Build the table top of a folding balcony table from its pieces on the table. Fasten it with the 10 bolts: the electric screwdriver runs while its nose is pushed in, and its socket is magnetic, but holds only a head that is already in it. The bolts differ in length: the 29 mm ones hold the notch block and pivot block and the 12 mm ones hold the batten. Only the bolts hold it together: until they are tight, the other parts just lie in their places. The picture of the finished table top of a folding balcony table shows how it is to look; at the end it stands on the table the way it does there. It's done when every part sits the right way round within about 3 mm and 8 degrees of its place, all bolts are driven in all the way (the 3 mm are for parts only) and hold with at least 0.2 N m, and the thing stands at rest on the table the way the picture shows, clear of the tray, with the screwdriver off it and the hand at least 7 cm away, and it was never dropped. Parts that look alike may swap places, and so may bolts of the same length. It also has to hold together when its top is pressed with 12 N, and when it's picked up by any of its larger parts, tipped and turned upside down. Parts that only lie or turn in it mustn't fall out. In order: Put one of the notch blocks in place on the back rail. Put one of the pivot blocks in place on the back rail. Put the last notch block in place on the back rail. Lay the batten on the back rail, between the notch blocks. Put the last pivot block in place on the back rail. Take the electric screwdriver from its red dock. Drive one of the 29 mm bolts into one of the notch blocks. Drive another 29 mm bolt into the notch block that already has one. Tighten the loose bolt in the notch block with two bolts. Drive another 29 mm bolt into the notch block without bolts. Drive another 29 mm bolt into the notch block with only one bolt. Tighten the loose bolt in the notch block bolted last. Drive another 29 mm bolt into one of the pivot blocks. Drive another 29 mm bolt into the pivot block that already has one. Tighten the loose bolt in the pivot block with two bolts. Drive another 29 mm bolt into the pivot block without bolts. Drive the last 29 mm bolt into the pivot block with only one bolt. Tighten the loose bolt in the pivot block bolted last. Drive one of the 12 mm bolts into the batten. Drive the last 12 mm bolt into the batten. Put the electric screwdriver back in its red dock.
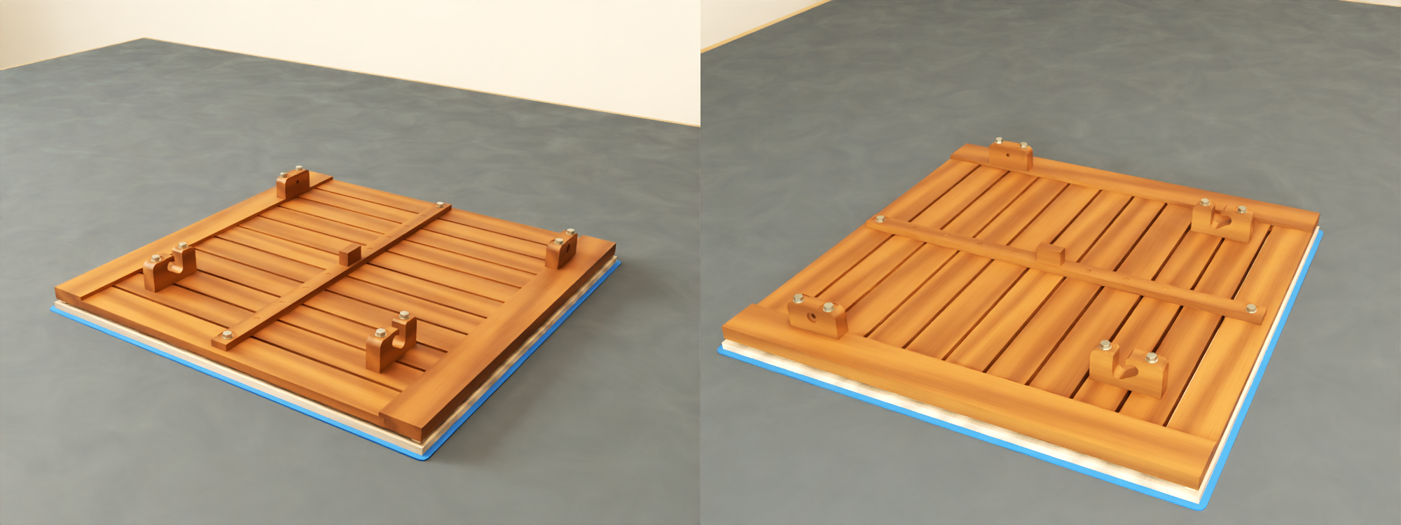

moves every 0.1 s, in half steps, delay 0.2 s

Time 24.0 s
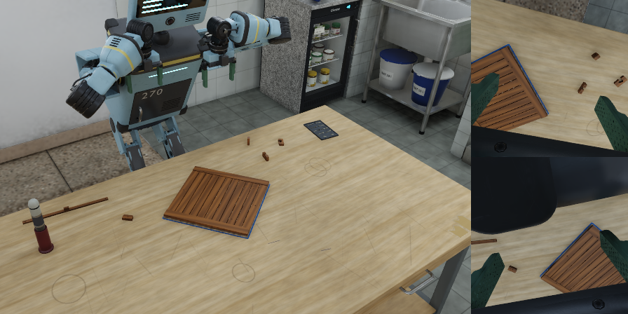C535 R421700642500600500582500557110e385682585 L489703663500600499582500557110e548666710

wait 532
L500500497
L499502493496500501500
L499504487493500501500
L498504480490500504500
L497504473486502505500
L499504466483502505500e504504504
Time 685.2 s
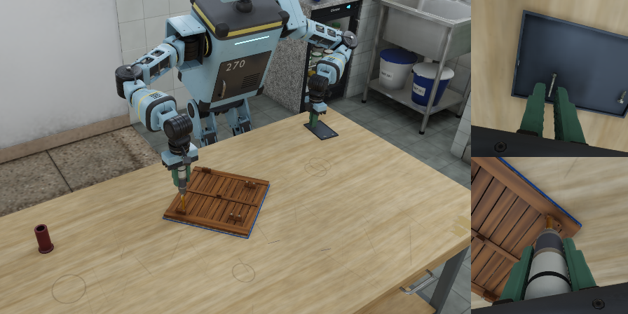C535 R461747562502600499418501443031e413684624 L598783722500600499545500411012e636707785

R500502503
hold
R499500501
R497500500
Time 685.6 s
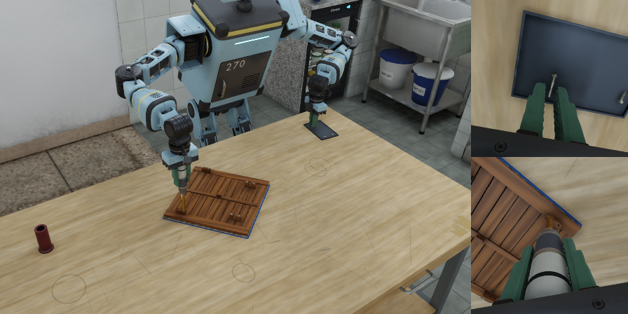C535 R461747563502600498418500443031e412684624 L598783722500600499545500411012e636707785

hold
R499500499
R499498499
R500500497
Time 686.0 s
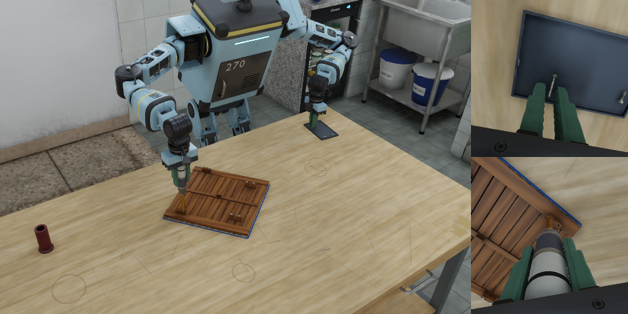C535 R461748563502600499418501443031e412684624 L598783722500600499545500411012e636707785

R503500497
hold
R503498500
R503500503
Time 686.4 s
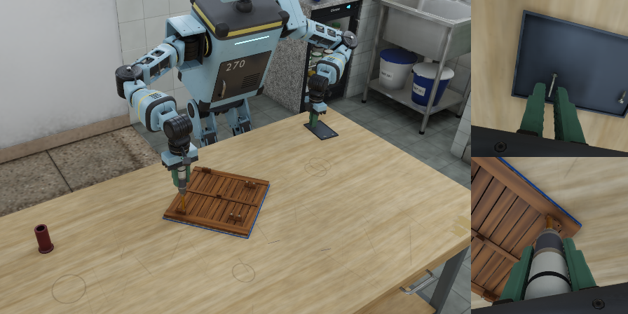C535 R461747562501600499418501443031e413685624 L598783722500600499545500411012e636707785

R501500504
R498500504
R497500503
R496500501
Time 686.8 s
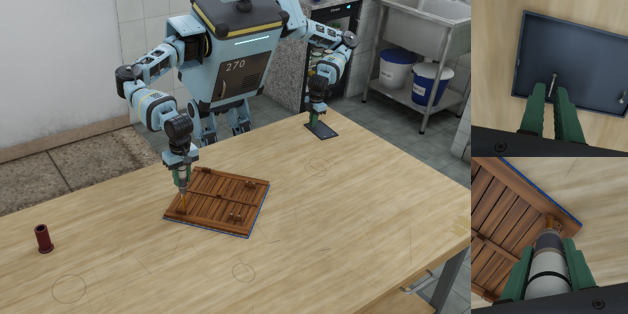C535 R461747563501600498418500443031e412684624 L598783722500600499545500411012e636707785

R496500498
R497500497
R500500497
R503500500
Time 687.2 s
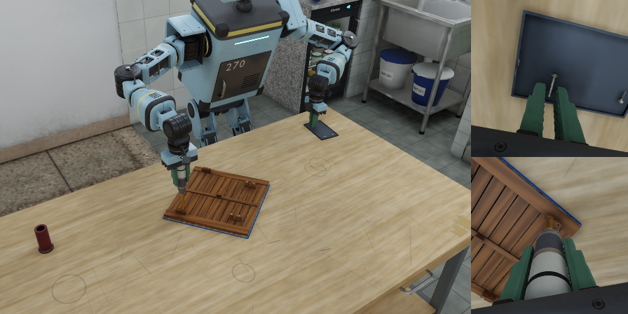C535 R461747563502600499418501443031e412684624 L598783722500600499545500411012e636707785

R503500500
hold
hold
hold
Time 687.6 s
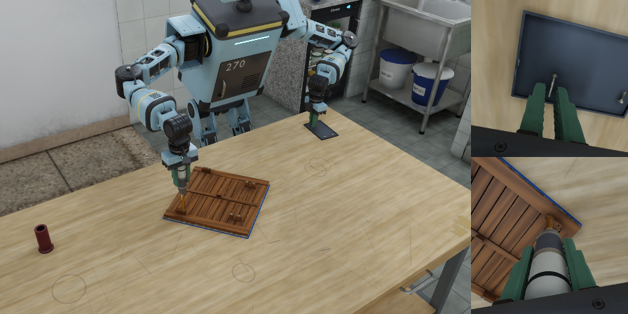C535 R461748563502600499418501443031e412685624 L598783722500600499545500411012e636707785

Re504552504
hold
hold
hold
R500504500
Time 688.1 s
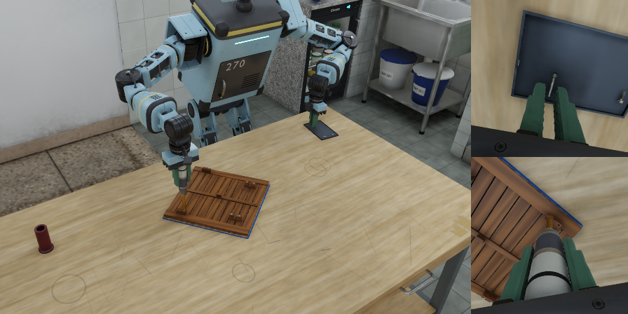C535 R461747563502600499418501443031e413691625 L598783722500600499545500411012e636707785

R500504500
R500508500
R499512501
R499512501
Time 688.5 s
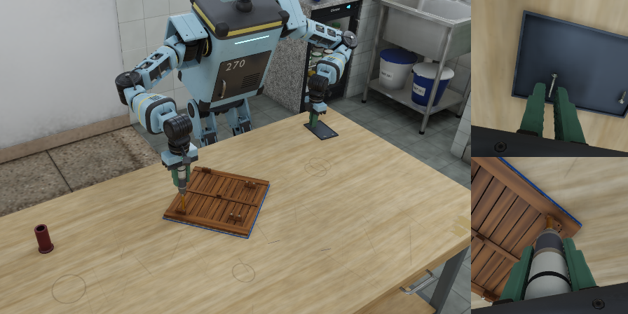C535 R461748563502600499418501443031e413691625 L598783722500600499545500411012e636707785

hold
hold
hold
hold
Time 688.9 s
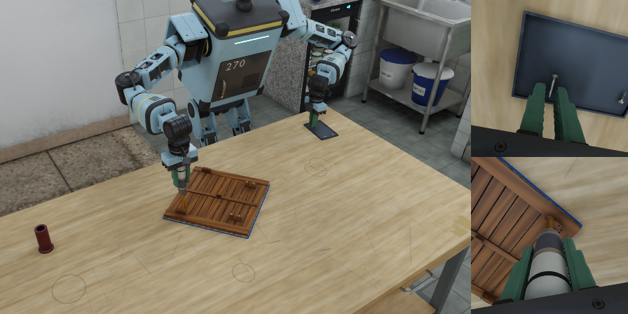C535 R461748563502600498418501443031e412691625 L598783722500600499545500411012e636707785

hold
R499508501
hold
hold
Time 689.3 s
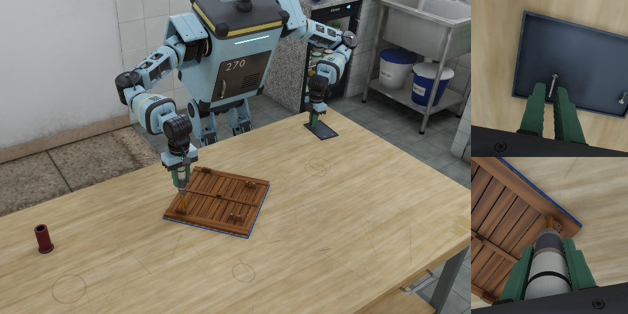C535 R461748563502600498418501443031e412691625 L598783722500600499545500411012e636707785

hold
hold
hold
hold
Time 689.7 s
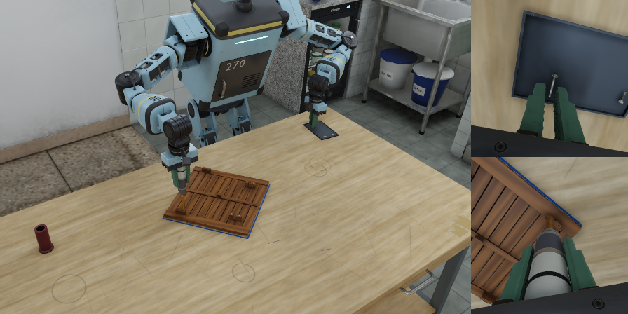C535 R461748563502600498418501443031e412691625 L598783722500600499545500411012e636707785

hold
hold
hold
hold
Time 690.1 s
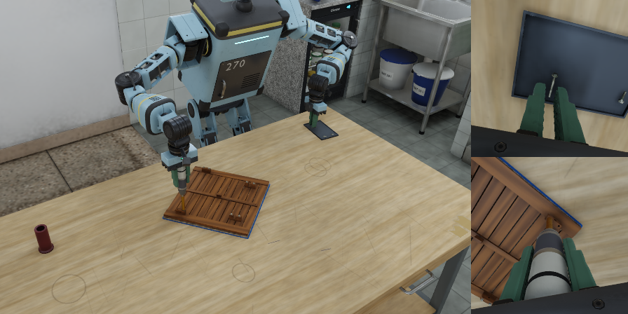C535 R461749563502600498418501443031e412691625 L598783722500600499545500411012e636707785

hold
hold
hold
hold
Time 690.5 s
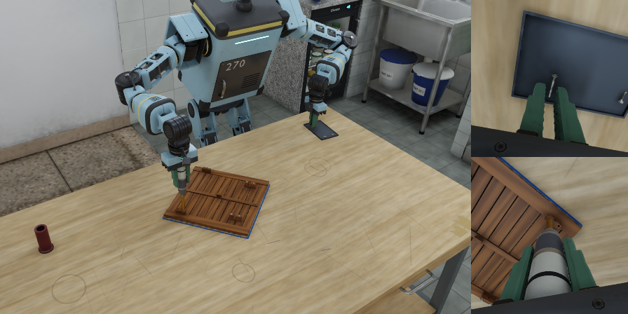C535 R461749563502600498418501443031e412691625 L598783722500600499545500411012e636707785

hold
hold
hold
hold
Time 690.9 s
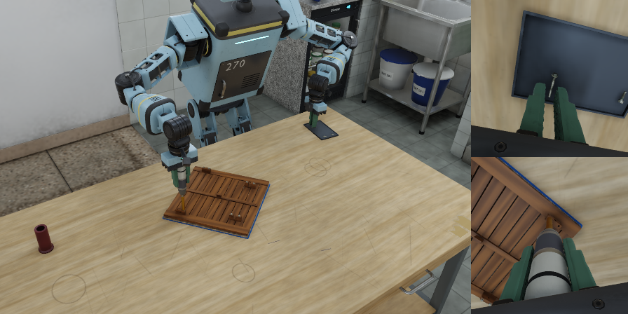C535 R461749563502600498418501443031e412691625 L598783722500600499545500411012e636707785

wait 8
L503504500
L506506500
L506506500
L506504500
L503504500
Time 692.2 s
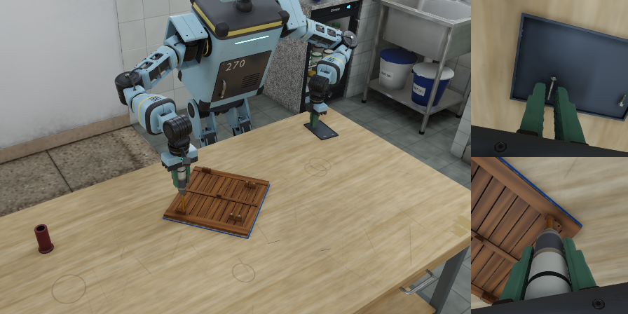C535 R461749563502600498418501443031e412691625 L599784722500600499545500411012e636707786

L500504500
L499506499
L499506499
L499506499
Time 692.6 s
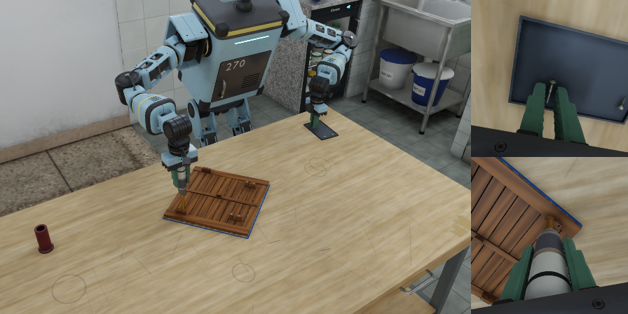C535 R461749563502600498418501443031e412691625 L599786722500600499545500411012e636707786

L500506500
L500506500
L501506499
L501506499
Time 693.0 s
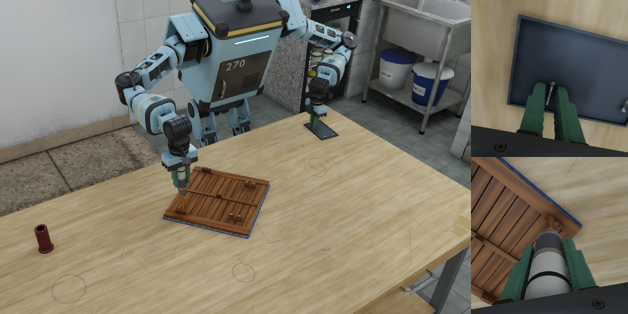C535 R461749563502600498418501443031e412691625 L599787722500600499545500411012e635708786

R500500500500500500500 L500500500
hold
hold
hold
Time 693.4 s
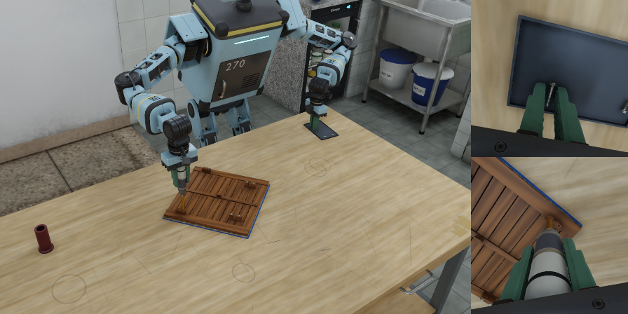C535 R461748563502600498418501443031e412691625 L599787722500600500545500411012e635708786

hold
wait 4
L500500500500500500488
R500500500
L499500499
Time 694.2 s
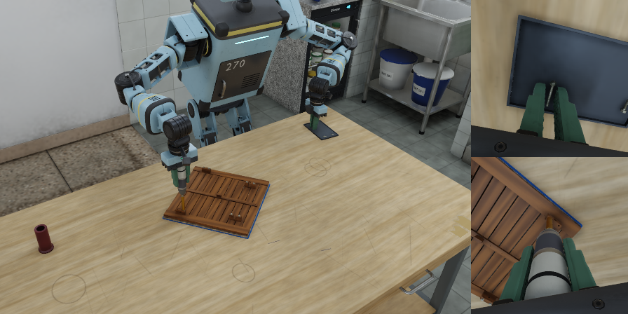C535 R461748563502600498418501443031e412691625 L599787722500600499545500411004e635708786

R501496499
R501492499
R501488499
R500484500
